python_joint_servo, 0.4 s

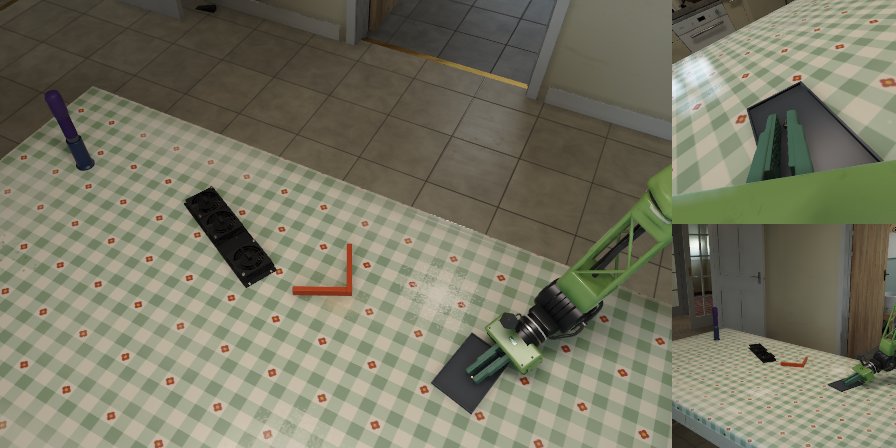R joints -7 59 105 148 54 10, 1021 219 11, 76 52 -39, 56 -83 -3, 10. Torso joints 605. Base. Camera 1260 699 1084, 4 -62 -78, -100 -6 0
arm.servo_j([-0.119, 1.037, 1.837, 2.581, 0.940, 0.177])
arm.gripper.move(0.010)
torso.move(0.605)
base.move(0.000, 0.000, 0.000)

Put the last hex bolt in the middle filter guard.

arm.servo_j([-0.119, 1.037, 1.835, 2.580, 0.940, 0.178])
arm.gripper.move(0.014)
